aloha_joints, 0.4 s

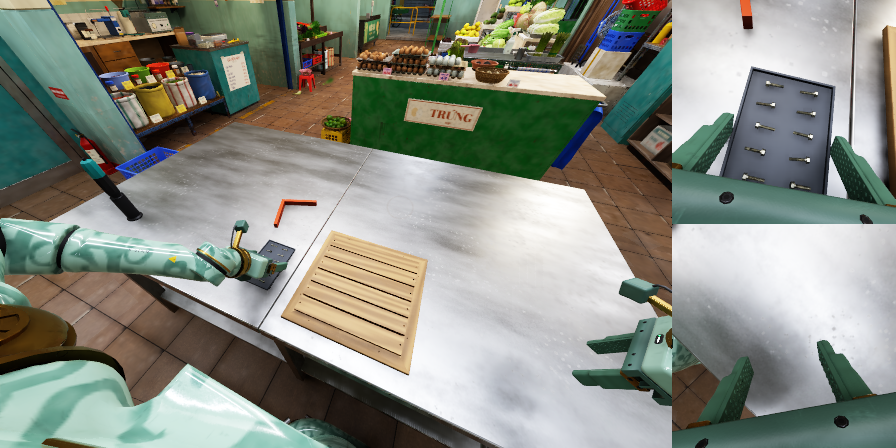R joints 25 51 -8 121 117 -135 25, 421 -324 133, 10 18 -98, 87 -50 0, 64. L joints 52 80 -87 125 22 -53 98, 433 362 26, 64 0 -77, 0 -100 0, 96. Torso joints 284. Base. Head 23 46. Camera 163 32 561, 64 27 -72, 39 -92 0
[0.902, 1.393, -1.511, 2.179, 0.380, -0.923, 1.706, 0.87, 0.443, 0.881, -0.136, 2.109, 2.041, -2.364, 0.432, 0.58, 0.284, 0.000, 0.000, 0.000, 0.404, 0.796]

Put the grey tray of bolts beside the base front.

[0.895, 1.392, -1.511, 2.177, 0.368, -0.922, 1.713, 0.78, 0.439, 0.881, -0.133, 2.110, 2.041, -2.363, 0.430, 0.58, 0.285, 0.000, 0.000, 0.000, 0.406, 0.795]
